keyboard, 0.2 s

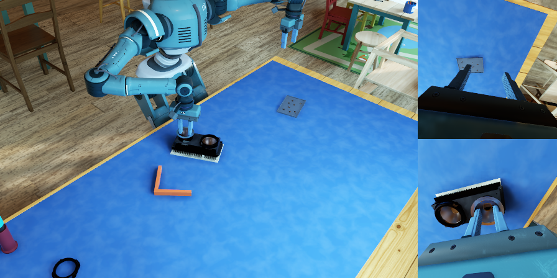R -77 969 1178, 0 100 0, -97 0 24, 26. L 369 797 1602, 0 100 0, 68 0 73, 70. Base. Camera 1056, 1 65 76, 100 -2 0

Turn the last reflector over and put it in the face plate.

R> f12 w1 z3
